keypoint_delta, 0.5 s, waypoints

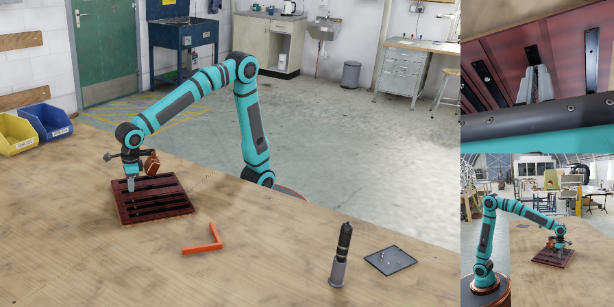R -348 820 1384, -3 100 2, -34 -3 94, 6. Base. Camera 858, 2 43 90, 100 -5 0

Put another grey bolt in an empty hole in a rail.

R496503495486500499531500504 B500500500
